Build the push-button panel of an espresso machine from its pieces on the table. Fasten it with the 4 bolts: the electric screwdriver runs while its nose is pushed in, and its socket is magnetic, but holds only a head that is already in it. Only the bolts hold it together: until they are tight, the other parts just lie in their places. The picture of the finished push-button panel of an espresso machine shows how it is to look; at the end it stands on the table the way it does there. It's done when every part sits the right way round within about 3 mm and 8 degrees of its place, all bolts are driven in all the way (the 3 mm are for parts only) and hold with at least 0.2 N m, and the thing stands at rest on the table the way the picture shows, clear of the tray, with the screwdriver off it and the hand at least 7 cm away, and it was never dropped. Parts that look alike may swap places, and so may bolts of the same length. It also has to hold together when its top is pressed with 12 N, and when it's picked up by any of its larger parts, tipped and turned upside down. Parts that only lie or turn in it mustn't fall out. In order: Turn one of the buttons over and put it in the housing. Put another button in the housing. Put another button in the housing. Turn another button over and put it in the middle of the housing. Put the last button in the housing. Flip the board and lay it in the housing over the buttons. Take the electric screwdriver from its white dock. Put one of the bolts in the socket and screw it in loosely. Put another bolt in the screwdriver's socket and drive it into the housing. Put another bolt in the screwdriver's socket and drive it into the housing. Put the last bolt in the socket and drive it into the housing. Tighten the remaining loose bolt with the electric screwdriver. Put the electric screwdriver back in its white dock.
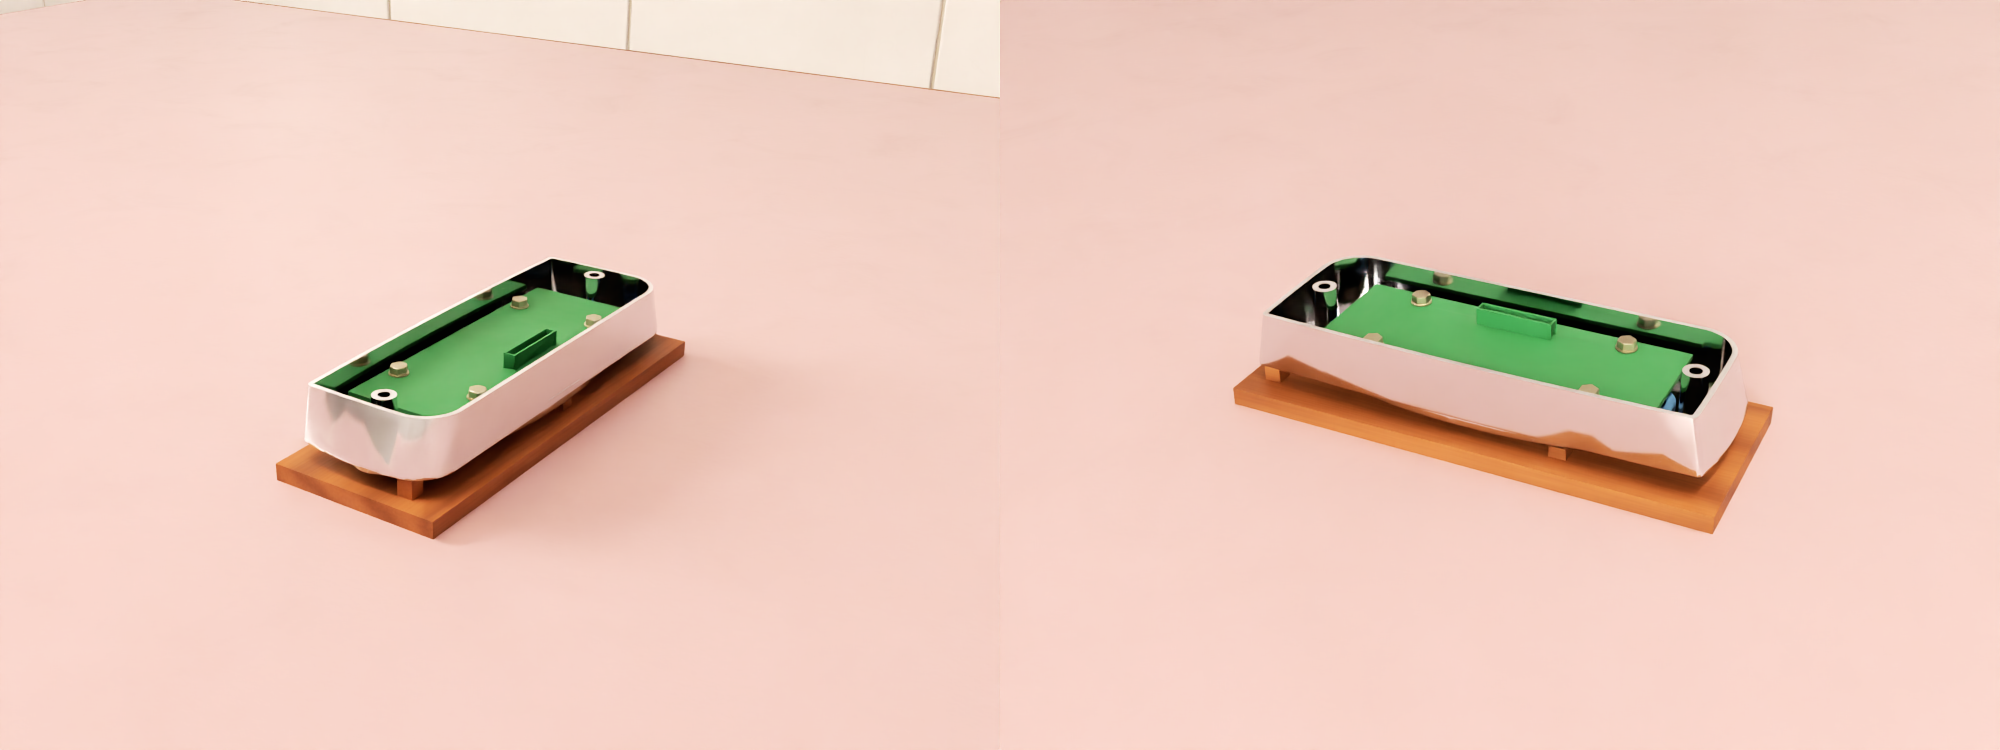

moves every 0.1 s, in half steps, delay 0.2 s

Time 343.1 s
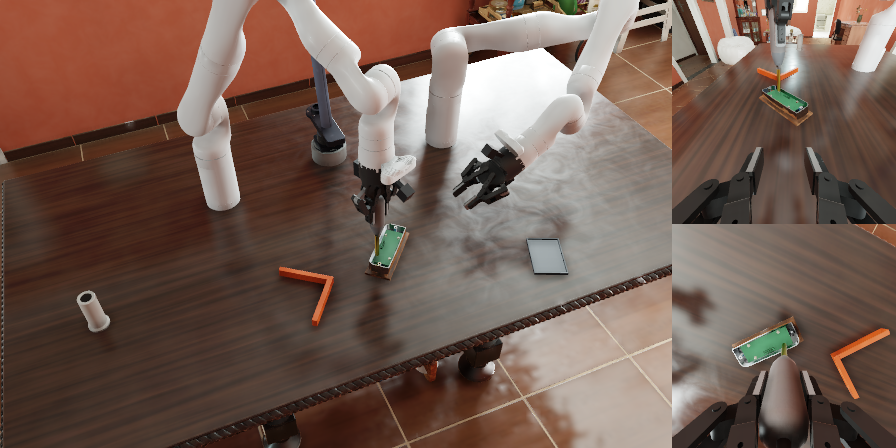C544 R514743506501600499429500429035e456620540 L567760536421547461456500590045e669689628

hold
hold
R498510501
hold
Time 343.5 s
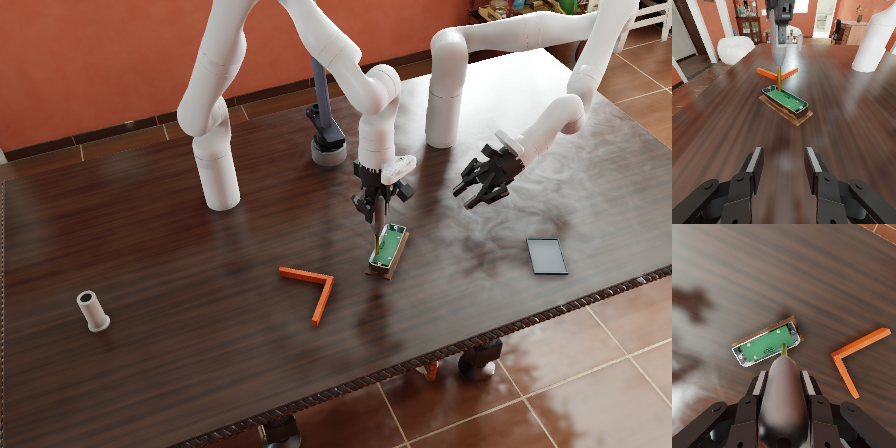C544 R514743506501600499429500429035e456620540 L567760536421547461456500590045e669689628

R498508501
R498508501
R498510501
hold
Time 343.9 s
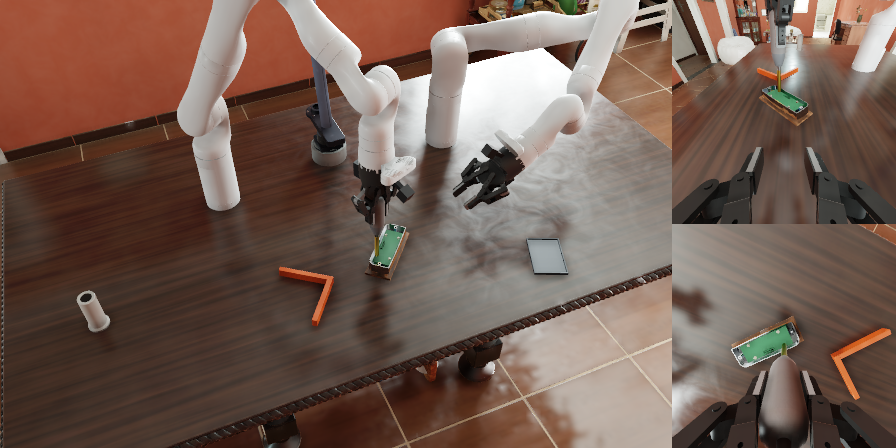C544 R514743506501600499429500429035e457620540 L567760536421547461456500590045e669689628

hold
hold
R498510501
hold
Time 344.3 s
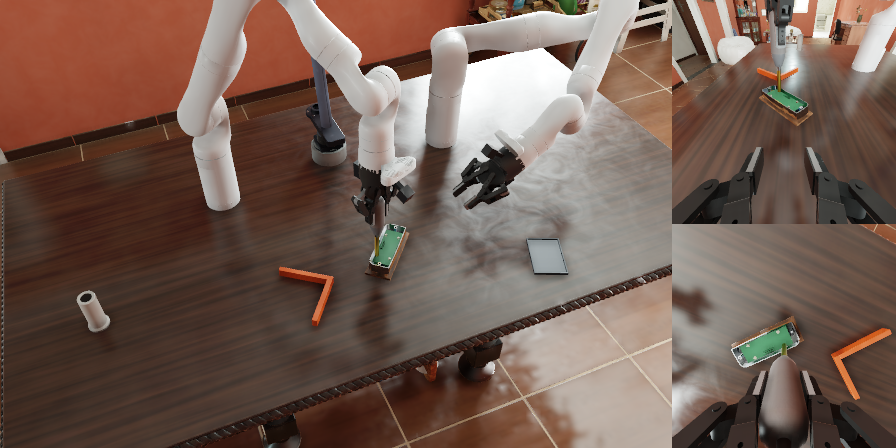C544 R514743506501600500429500429035e457620540 L567760536421547461456500590045e669689628

hold
hold
R498510501
hold
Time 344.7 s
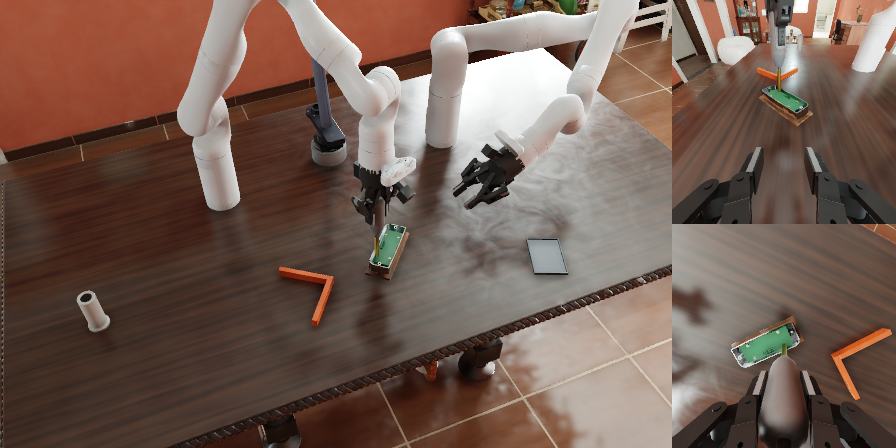C544 R514744506501600500429500429035e457620540 L567760536421547461456500590045e669689628

hold
hold
hold
hold
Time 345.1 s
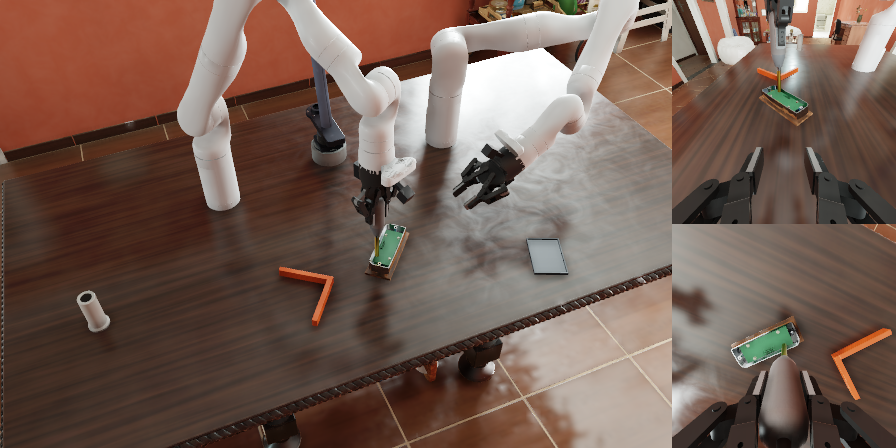C544 R514744506501600500429500429035e457620539 L567760536421547461456500590045e669689628

hold
hold
hold
hold
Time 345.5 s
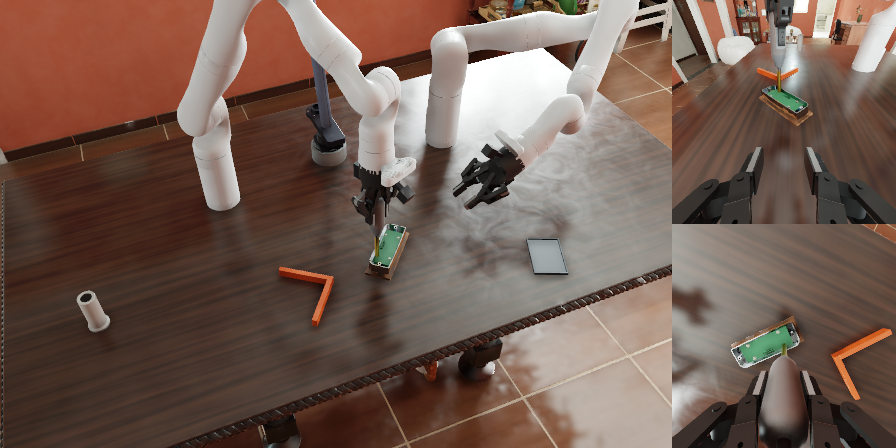C544 R514744506501600500429500429035e457620539 L567760536421547461456500590045e669689628

hold
hold
hold
hold
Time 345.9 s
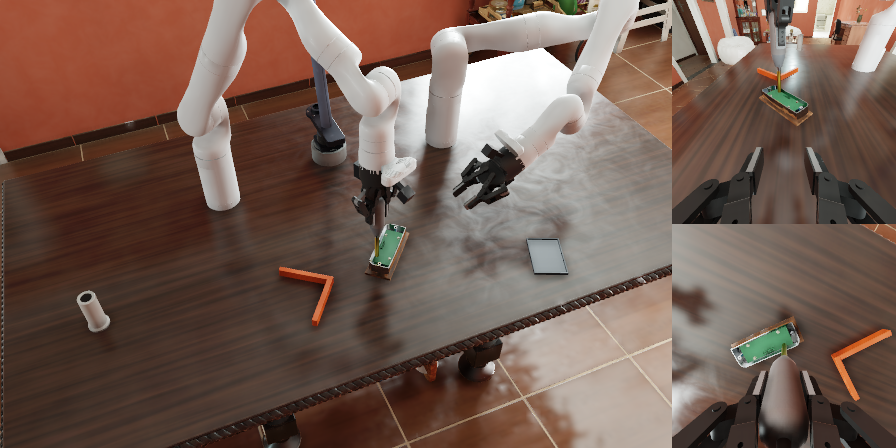C544 R514744506501600500429500429035e457620539 L567760536421547461456500590045e669689628

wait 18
R498504501
R500500500
R500498500
R501500504498500501500
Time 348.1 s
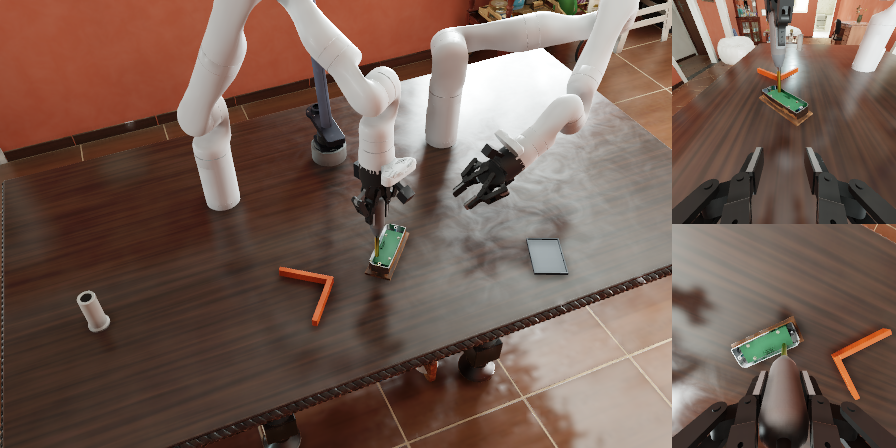C544 R514743506501600500429501429035e457620539 L567760536421547461456500590045e669689628

R504500511491500503500
R508500521483500506500
R510502526477500508500
R508504529477500508500
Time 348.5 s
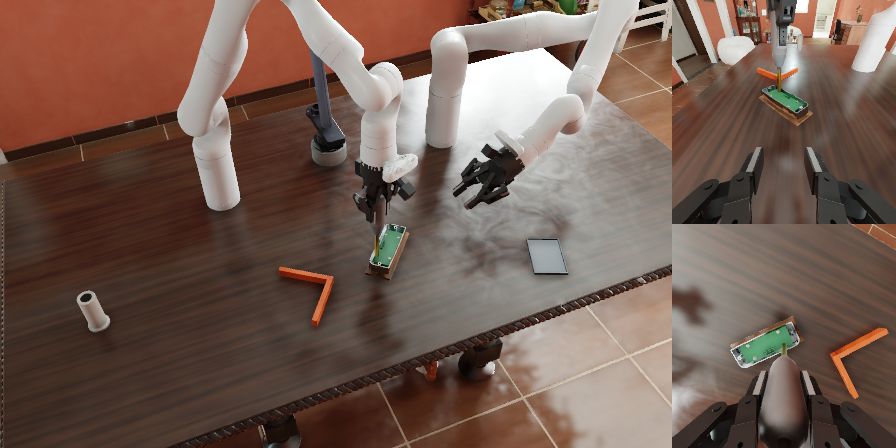C544 R515743507499600494429495429035e457620541 L567760536421547461456500590045e669689628

R511506530474500510500
R512508532472500510500
R511510530474500510500
R510510526476500509500
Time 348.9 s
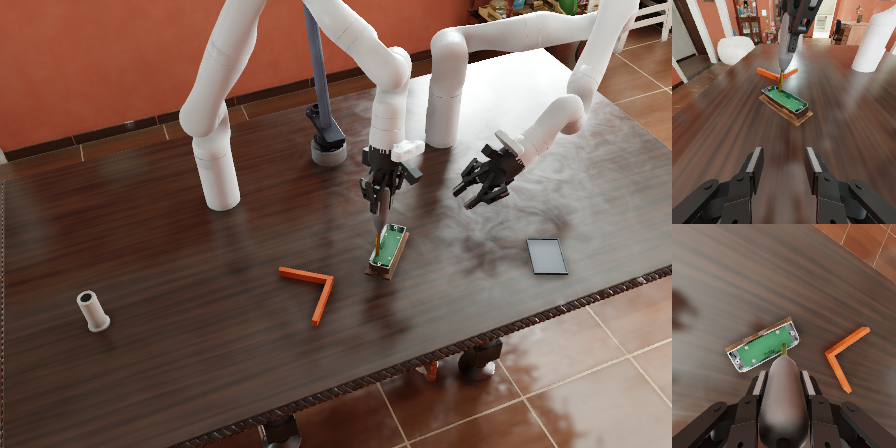C544 R517744514492596475430477432035e463620554 L567760536420547461456500590045e669689628

R509512524477500508500
R508512523479500508500
R506508517487500505500
R504504511492500503500
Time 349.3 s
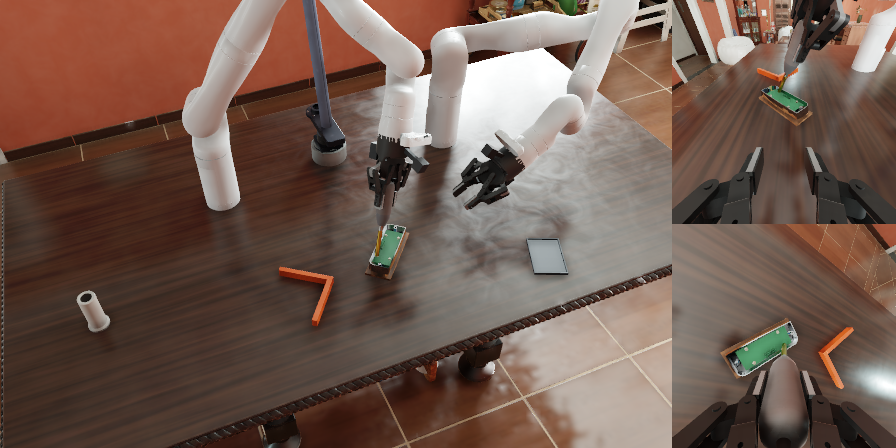C544 R519746520485589458432460439035e471624566 L567760536420547461456500590045e669689628

R502496506
R501490504
R500484500
R501486502
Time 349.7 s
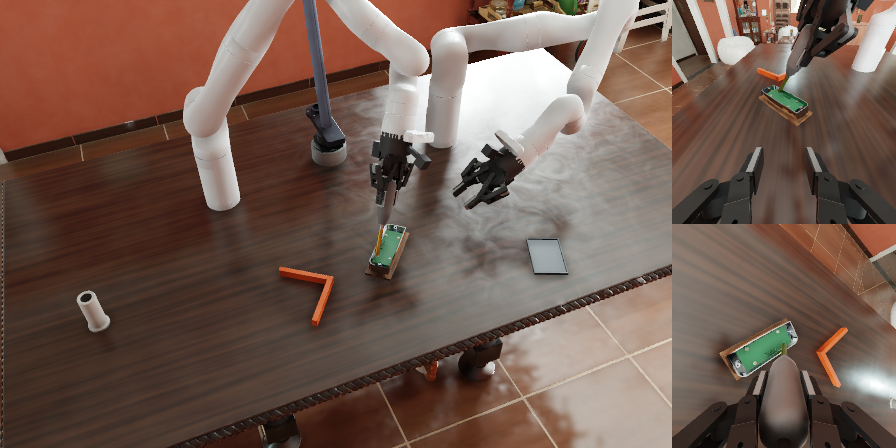C544 R520747522483587453433455441035e475627572 L567760536421547461456500590045e669689628

R503486501
R503488501
R500492500
hold
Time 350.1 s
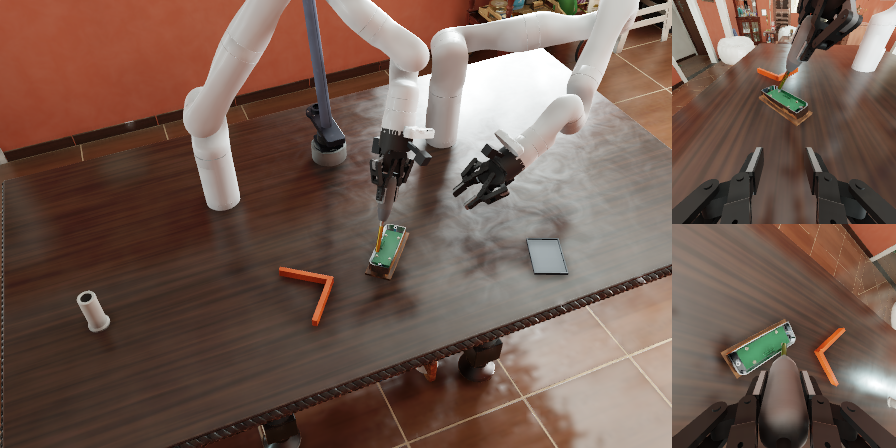C544 R520744522484587453433455441035e473626571 L567760536421547461456500590045e669689628

hold
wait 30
R501490502
R501476502
R493464498
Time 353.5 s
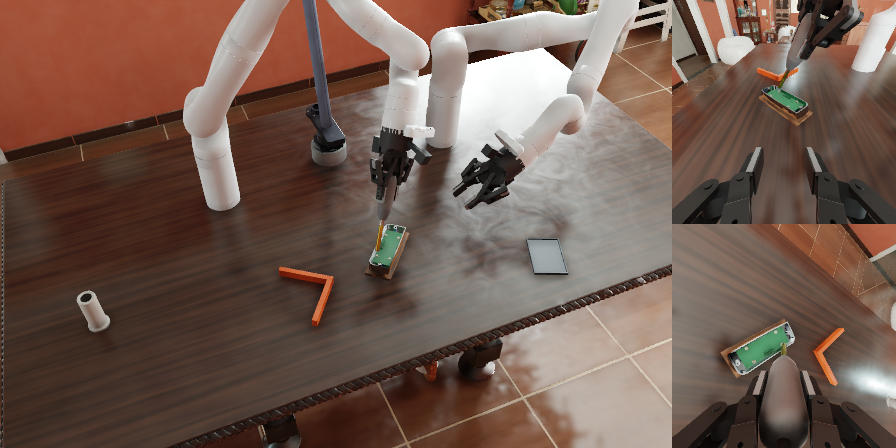C544 R520744522484587453433455441035e473626571 L567760536421547461456500590045e669689628

R478460491502500499500
R453466481504500499500
R426480472506500498500
R407490466508500497500
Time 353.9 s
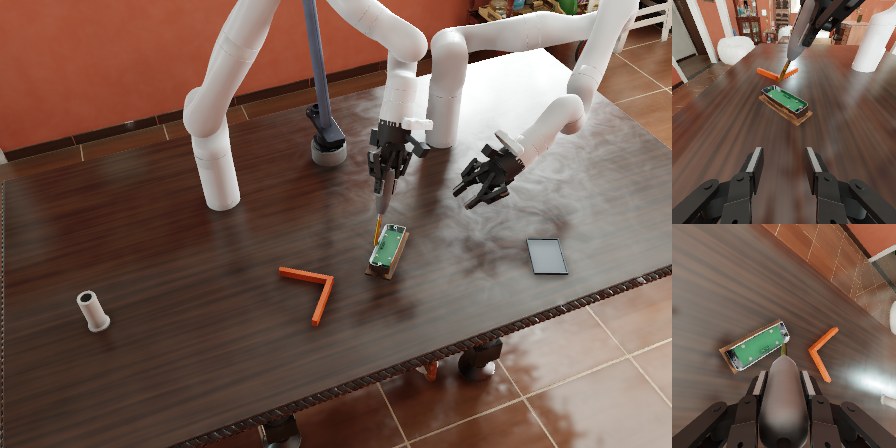C544 R518738521484587453433456440035e468623570 L567760536421547461456500590045e669689628

R399492462509500497500
R396488461509500497500
R396486461510500498500
R399484462509500497500
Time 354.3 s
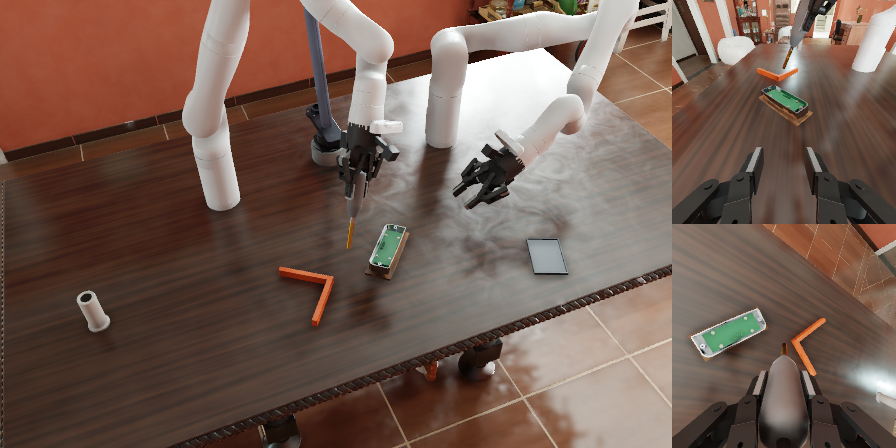C544 R500735514486590458432460438035e452614565 L567760536421547461456500590045e669689628

R398486465509500497500
R396488466509500497500
R398490465509502497500
R399492462509502497500
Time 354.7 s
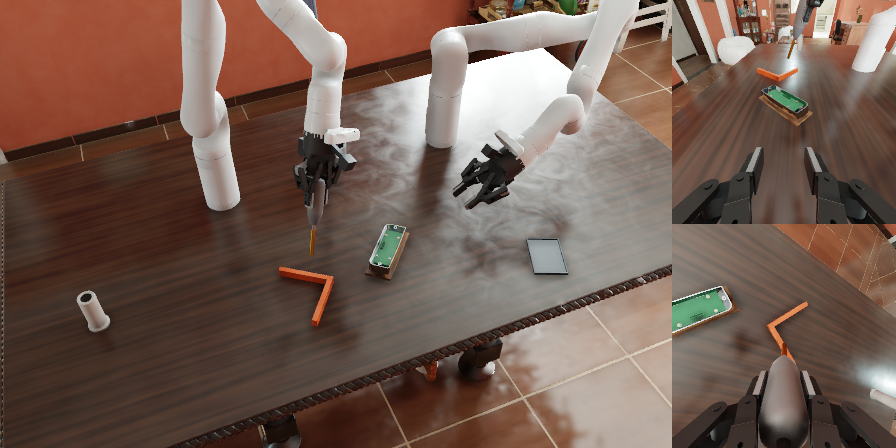C544 R478732507488593465432467435035e432608562 L567760536421547461456500590045e669689628

R405492462508500499500
R410492465508500499500
R415492465506500498500
R416490467506500498500
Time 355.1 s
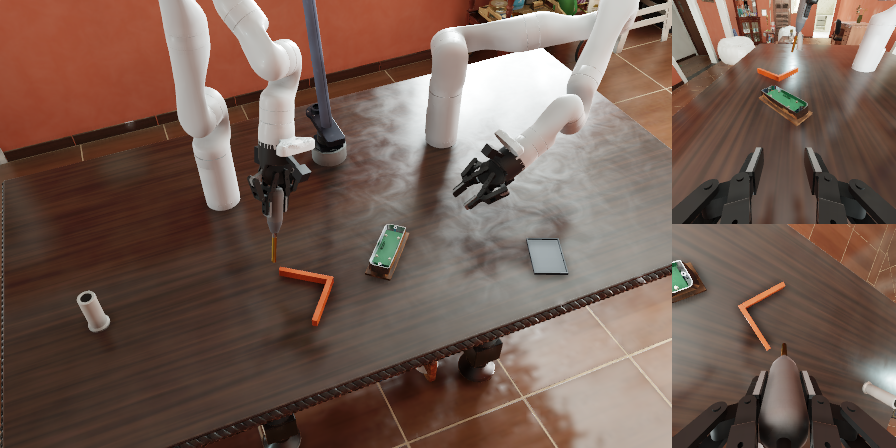C544 R456731499491595471431473433035e417607563 L567760536421547461456500590045e669689628

R419490470506500498500
R423490471506500498500
R426490472506502500500
R430490472506502498500
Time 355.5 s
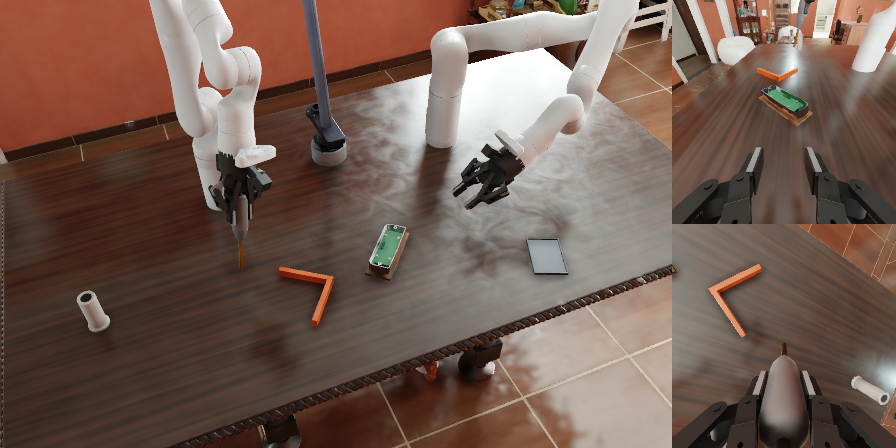C544 R438730493493597476430478432035e410606566 L567760536421547461456500590045e669689628

R431490474508500497500
R433490473506500498500
R434490475506500500500
R434490475506500500500
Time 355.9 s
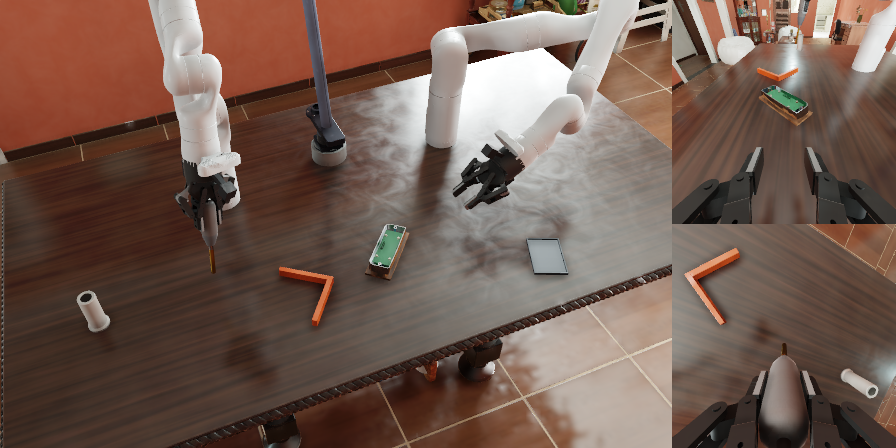C544 R423728487494598481430483431035e410606566 L567760536421547461456500590045e669689628

R432490476506500500500
R429490475506500498500
R426490474506500498500
R424488472508502497500
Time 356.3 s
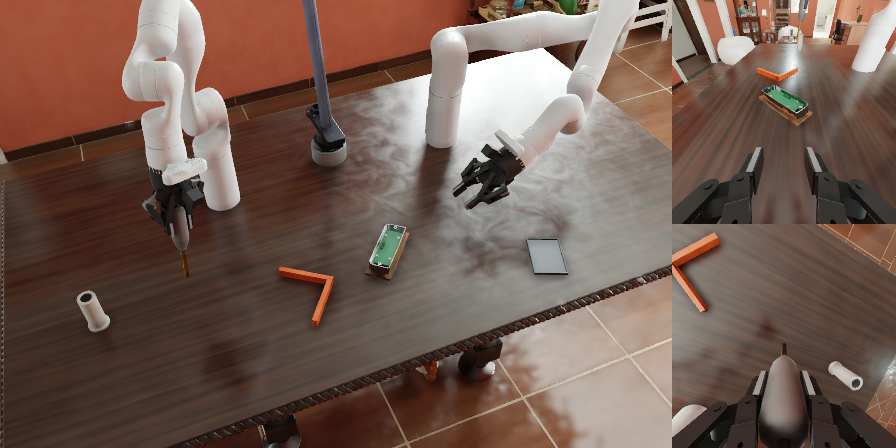C544 R408726482495599486430487430035e414607561 L567760536421547461456500590045e669689628

R419490472508500497500
R416490469508500497500
R411490466508500497500
R403490463508500499500
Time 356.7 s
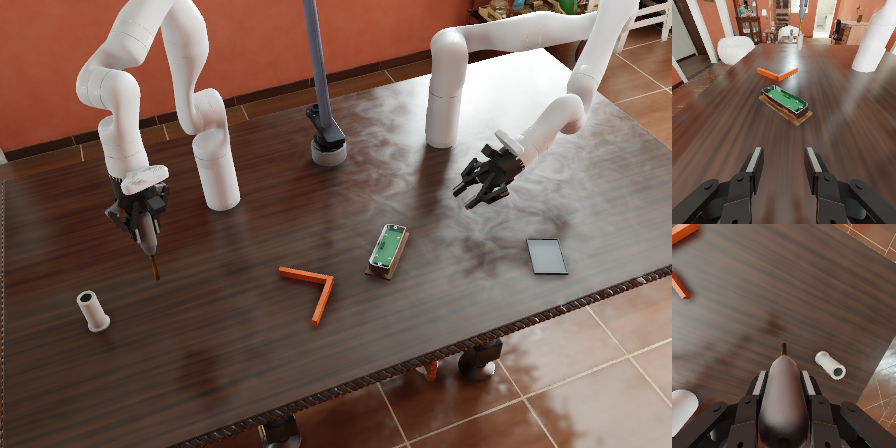C544 R392724477498600491429492430035e420608549 L567760536421547461456500590045e669688628

R399492462508500497500
R406492464508500497500
R421498471506500498500
R439502478
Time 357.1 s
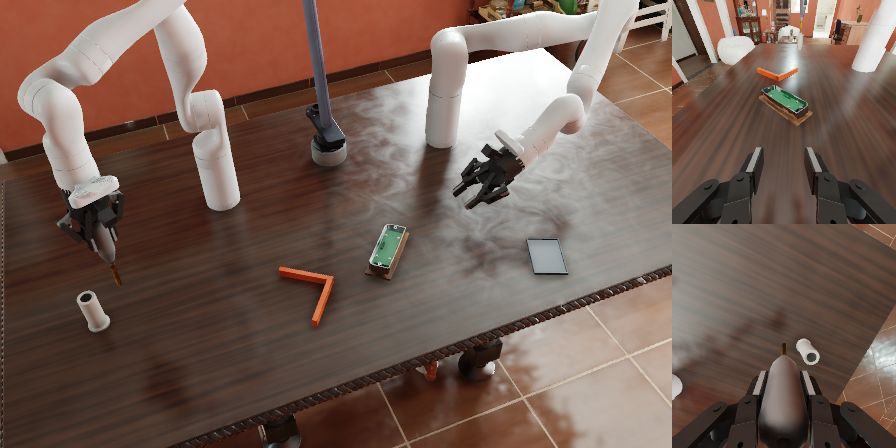C544 R372722469500600497429498429035e419613529 L567760536421547461456500590045e669688628

R456504484
R467502486
R480500492
hold
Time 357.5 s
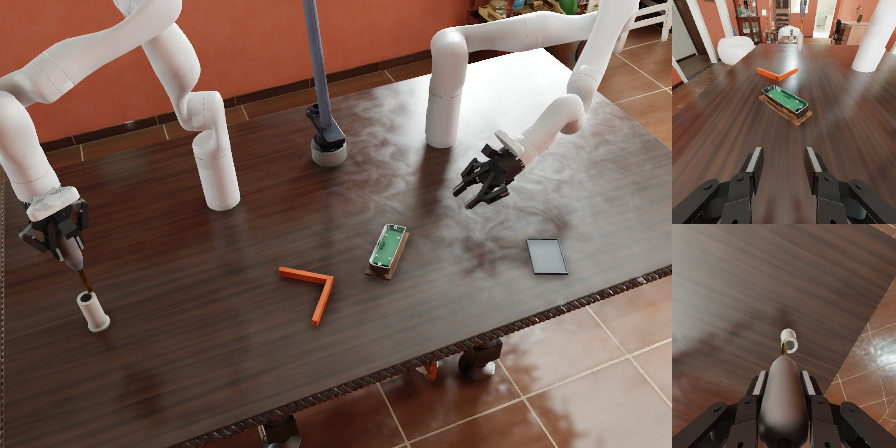C544 R358723465501600500429500429035e412619516 L567760536421547461456500590045e669689628

hold
hold
hold
hold
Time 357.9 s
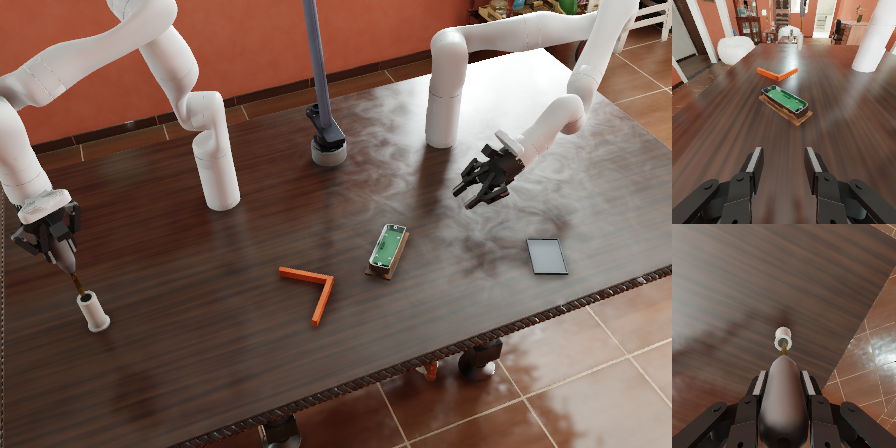C544 R355723464501600499429500429035e411620515 L567760536421547461456500590045e669689628

hold
hold
R500498500502500499500
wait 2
R500500500
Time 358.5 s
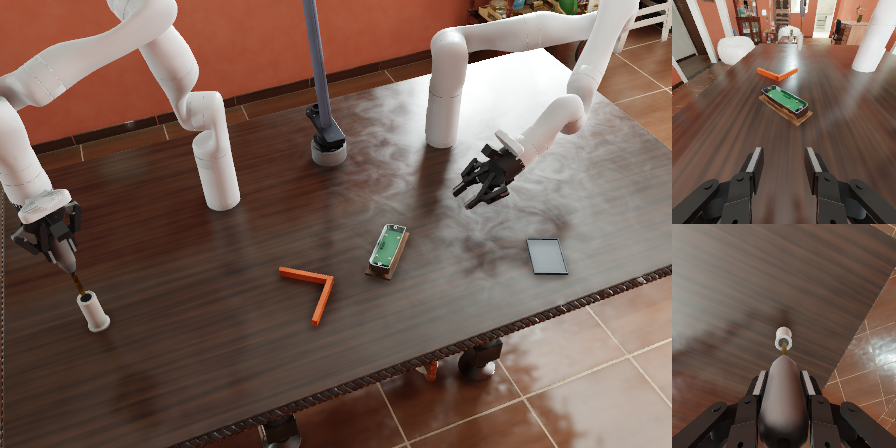C544 R355723464501600500429501429035e411620515 L567760536421547461456500590045e669689628

R502508499
R502518499
R502532499
R500542500
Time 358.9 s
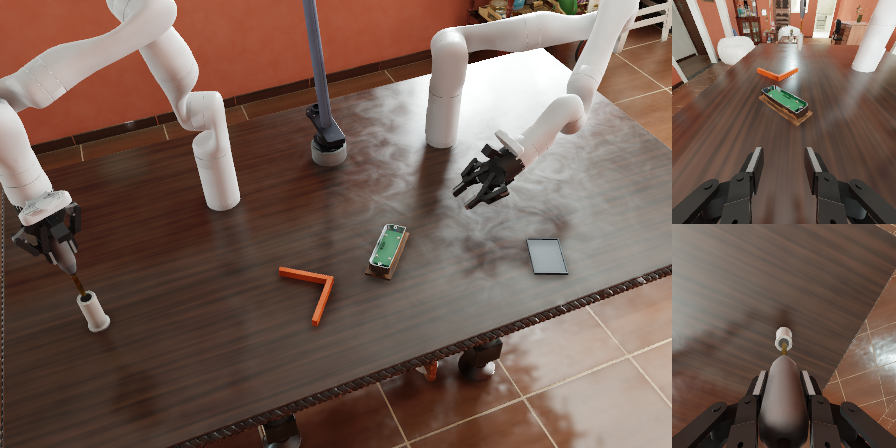C544 R356724463501600500429501429035e411620514 L567760536421547461456500590045e669689628

R500552500
R500554500
R500552500e500514477
R500550500
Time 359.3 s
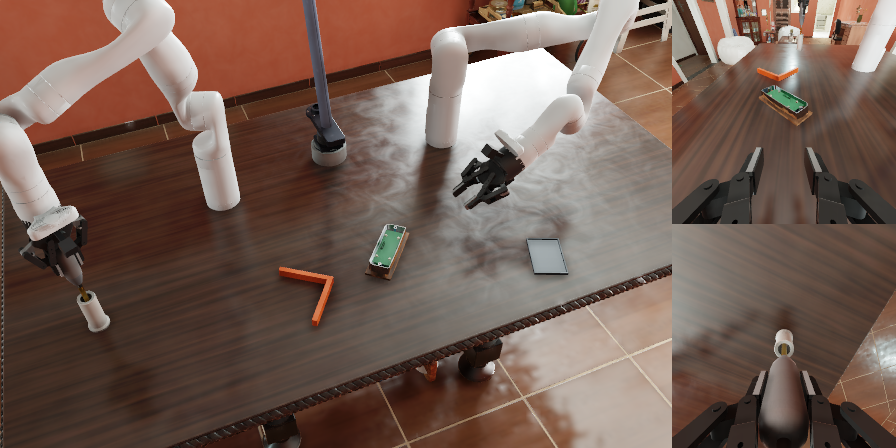C544 R356734463501600500429501429035e410622511 L567760536421547461456500590045e669689628

R500542500
R500530500
R500514500
hold
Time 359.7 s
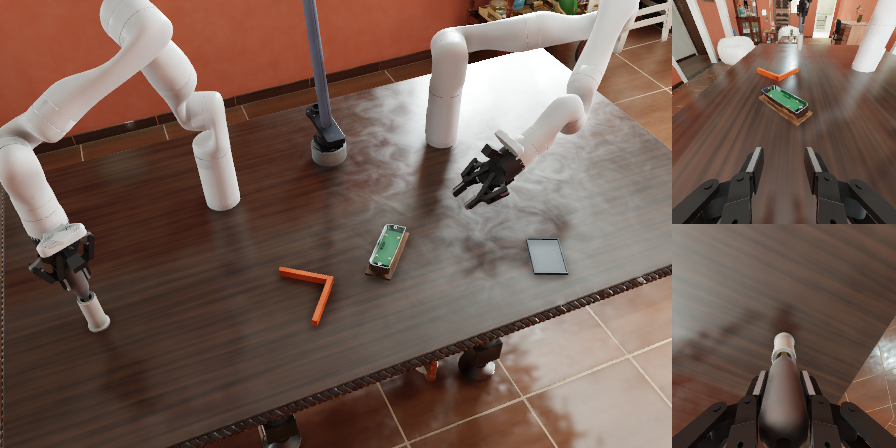C544 R356745463501600501429501429035e409625506 L567760536421547461456500590045e669689628

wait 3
R500500500
R500502500
R500506500
R500508500
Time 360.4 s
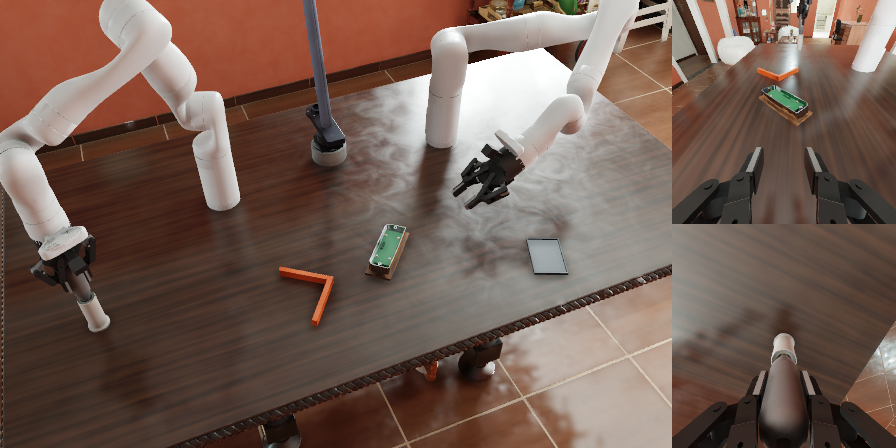C544 R356746463501600500429501429035e409626505 L567760536421547461456500590045e669689628

R500508500
R502508499
R502506499
R502508499
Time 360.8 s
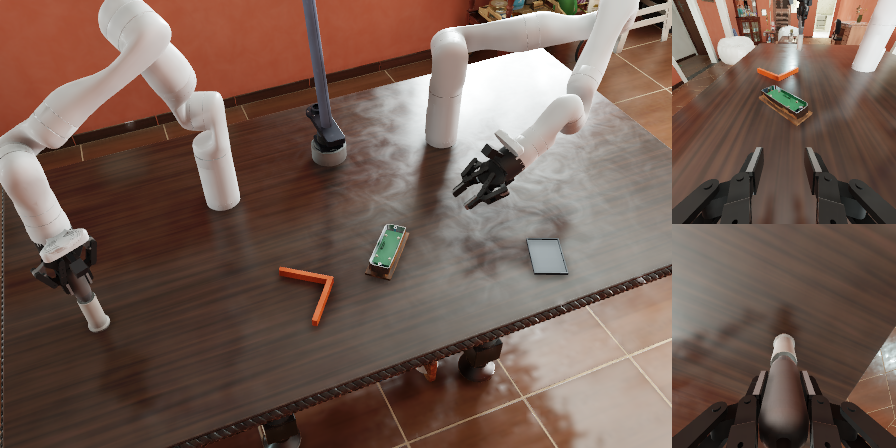C544 R356748463501600500429501429035e409627504 L567760536421547461456500590045e669689628

R500498500
hold
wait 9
R502500499500500500523
hold
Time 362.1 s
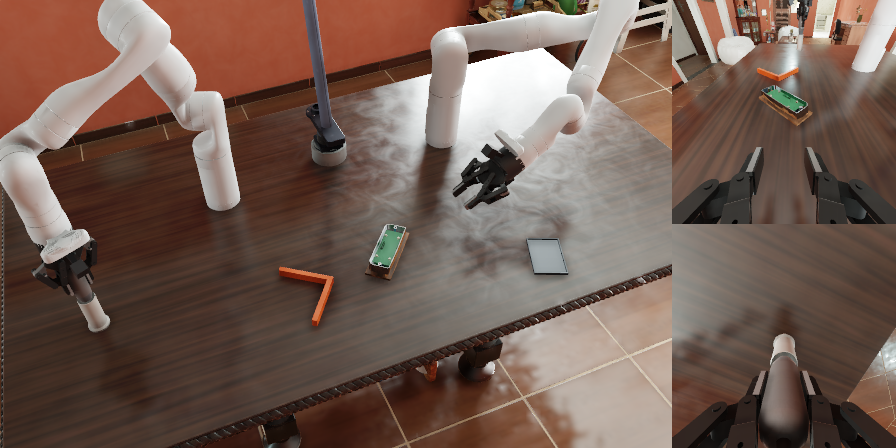C544 R356748464501600500429501429035e409627504 L567760536421547461456500590045e669689628

hold
hold
hold
hold
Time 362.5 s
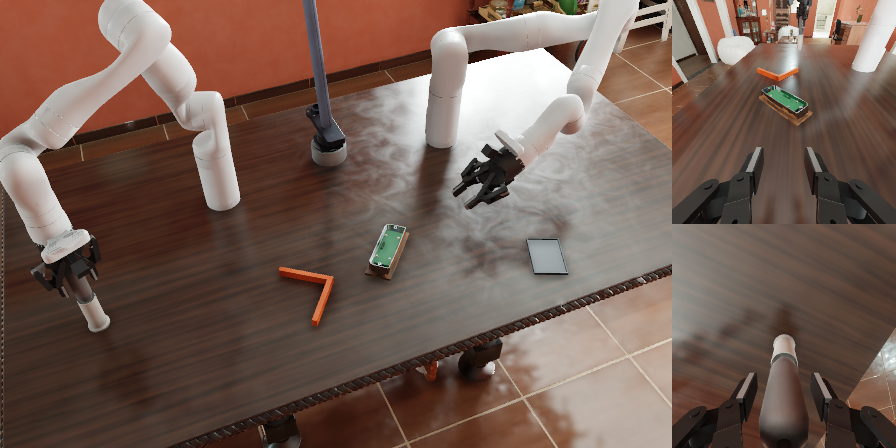C544 R356748463501600500429501429058e409626504 L567760536421547461456500590045e669689628

R500496500
R500484500
R500464500
R500442500
R501426502
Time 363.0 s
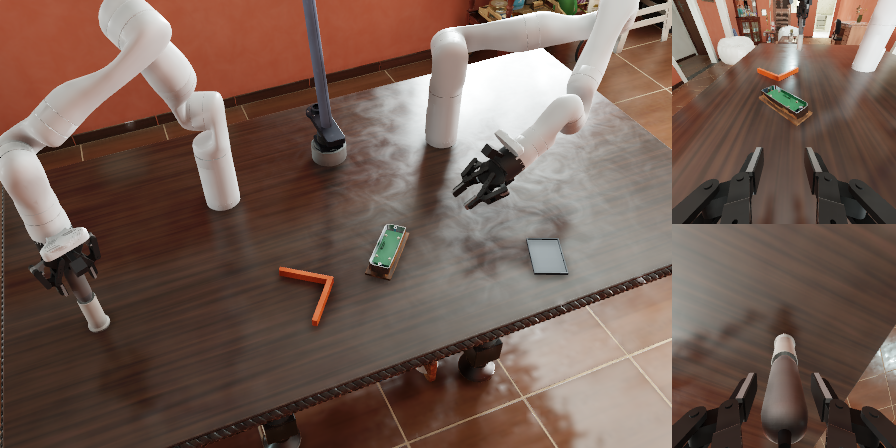C544 R356746463501600500429501429058e409626505 L567760536421547461456500590045e669689628

R498414507500502500500
R499410520
R502408535500504500500e514470555
R506410547
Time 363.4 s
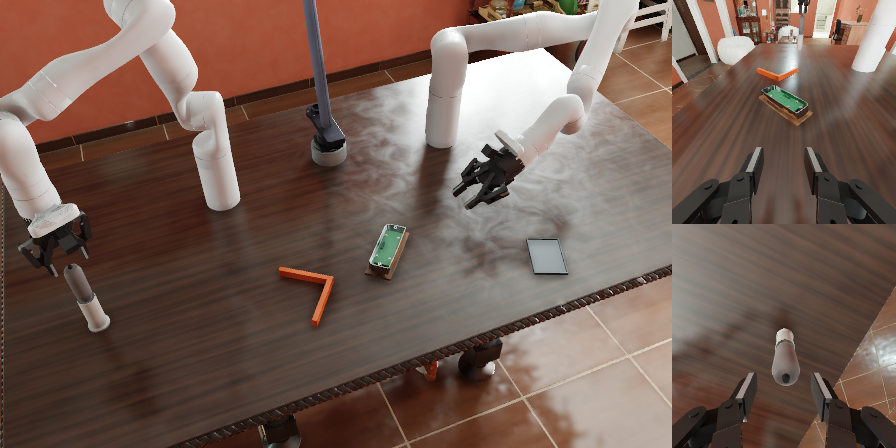C544 R356729465501600500429500430058e410621512 L567760536421547461456500590045e669689628

R508412550503504501500
R506422547503506501500
R506444534
R504468522
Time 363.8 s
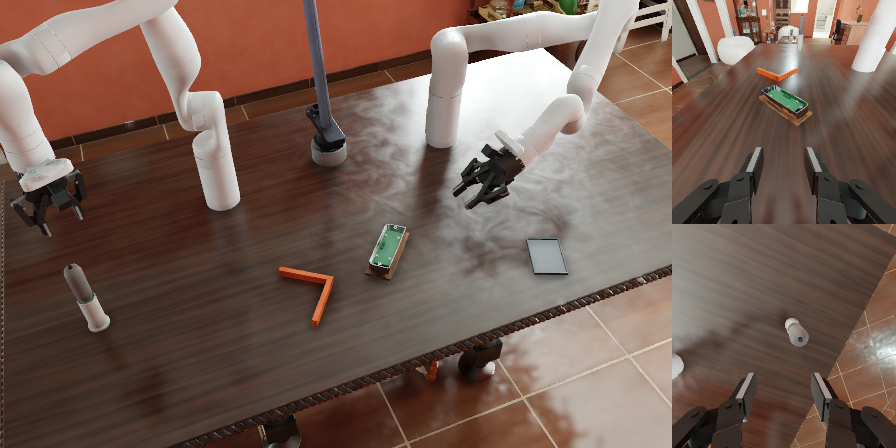C544 R357710474500600500427500432058e413614526 L567760536421547461456500590045e669689628

R503486509
hold
hold
hold
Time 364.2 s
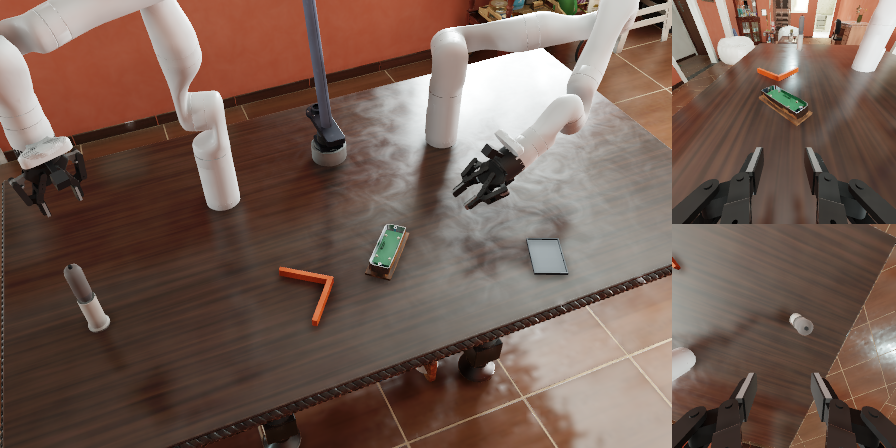C544 R358704478500600500426500433058e413612534 L567760536421547461456500590045e669689628

hold
hold
hold
hold
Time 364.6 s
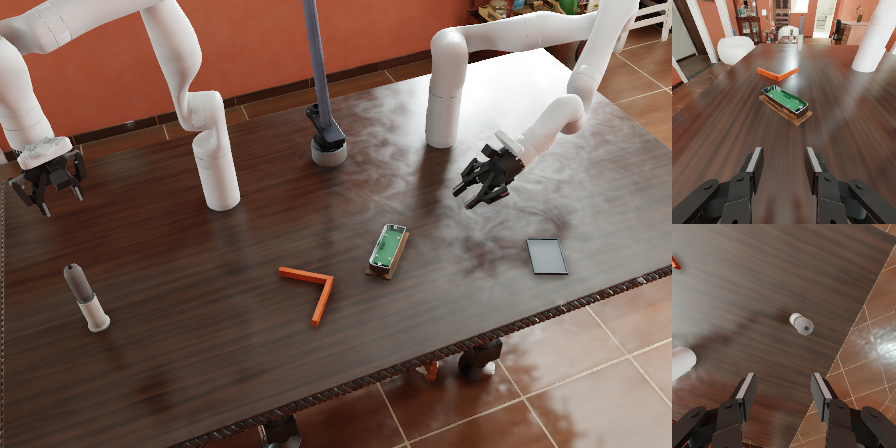C544 R358704478500600500426500433058e413612533 L567760536421547461456500590045e669689628

hold
hold
hold
hold
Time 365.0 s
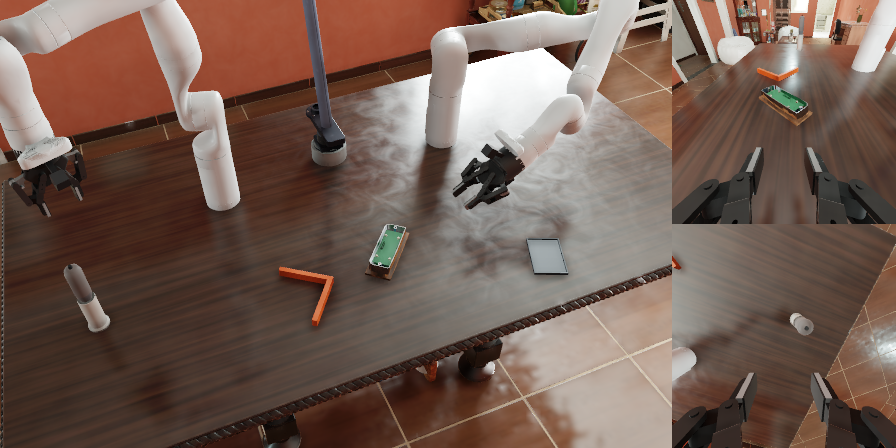C544 R358704478500600500426500433058e413612533 L567760536421547461456500590045e669689628

hold
hold
hold
hold
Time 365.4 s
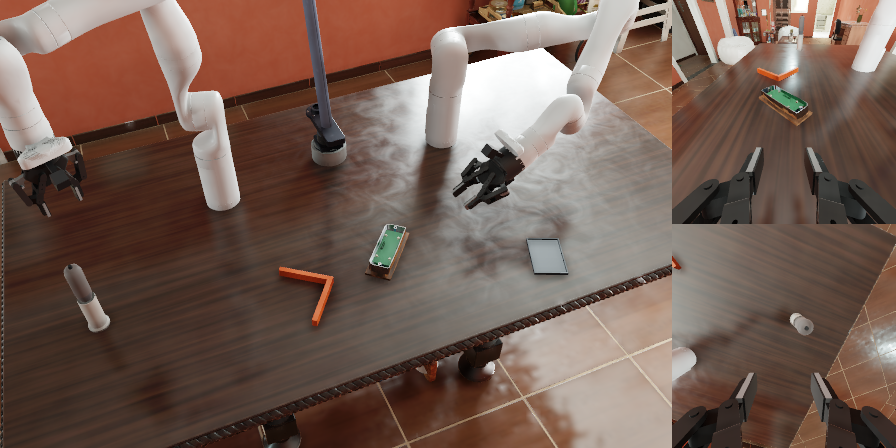C544 R358704478500600500426500433058e413612533 L567760536421547461456500590045e669689628

done
